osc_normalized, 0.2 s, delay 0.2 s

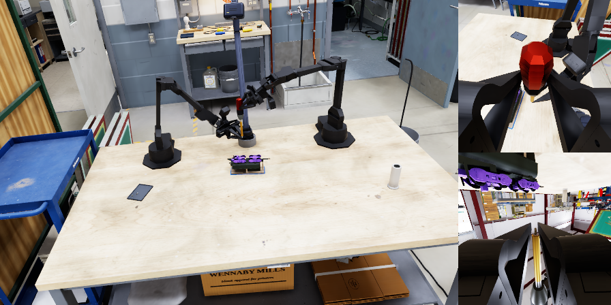R 173 -43 144, 76 63 -15, -64 77 -1, 8. L 176 -31 306, 7 -82 -56, -100 -8 -2, 30. Camera 1719 -132 1003, -85 1 -52, 7 99 -9

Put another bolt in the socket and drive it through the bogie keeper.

[0.000, 0.001, 0.002, 0.002, -0.004, 0.002, 0.50, -0.001, 0.002, -0.003, 0.007, 0.006, 0.001, 0.39]
